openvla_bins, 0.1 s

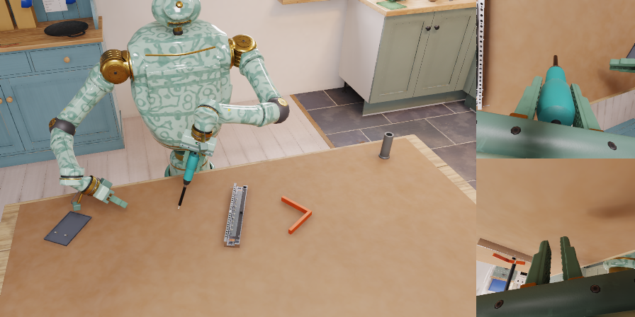R -417 163 1528, 64 50 58, -60 -15 79, 15. L -157 27 1427, -30 81 50, -95 -30 -9, 37. Base. Camera 1108, -1 -80 -60

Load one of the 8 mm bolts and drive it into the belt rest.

117 131 125 110 108 119 34 143 133 118 130 133 120 63 128 128 128
